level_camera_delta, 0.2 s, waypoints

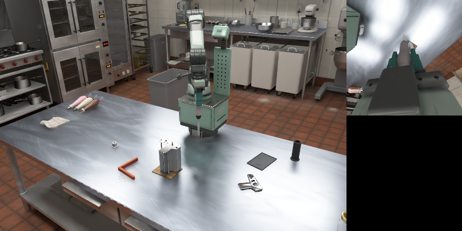R 100 568 1345, 0 100 0, 13 0 -99, 35. Camera 947, -2 43 90, 100 4 0

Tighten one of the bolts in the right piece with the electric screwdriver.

R446500507500500500466
